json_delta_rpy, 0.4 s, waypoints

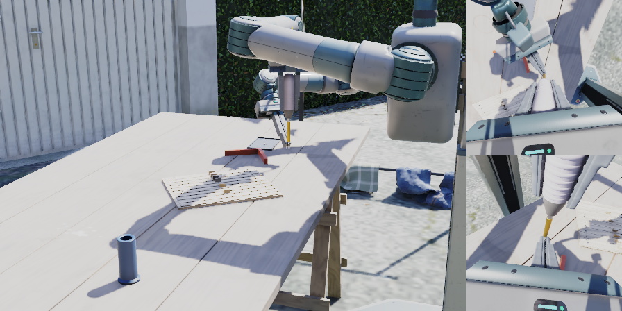R 482 -172 72, -47 55 -69, 76 65 0, 1. L 472 -159 199, -1 0 -100, -91 -41 1, 35. Base. Camera -41 1696 618, 34 -89 -29, -94 -35 -2

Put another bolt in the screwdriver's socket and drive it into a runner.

{"right": {"position": {"x": -0.2, "y": -0.4, "z": -0.3}, "rotation": {"roll": 1.9, "pitch": 1.6, "yaw": 0.0}, "grip": 0.00}, "left": {"position": {"x": -0.1, "y": -0.1, "z": 13.3}, "rotation": {"roll": 0.2, "pitch": 0.0, "yaw": 0.0}, "grip": 0.00}, "base": {"forward": 0.3, "left": 0.4, "turn_left": 0.0}}
